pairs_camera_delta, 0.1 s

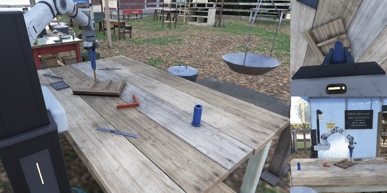R -365 -265 1415, 0 90 44, 37 -41 83, 32. Base. Camera 578, 0 -90 -44

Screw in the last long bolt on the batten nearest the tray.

position x=+0 y=+7 z=+4 rotation rx=+0.1 ry=+0.4 rz=+0.2 grip=-32 | base forward=+0 left=+0 turn_left=+0.0
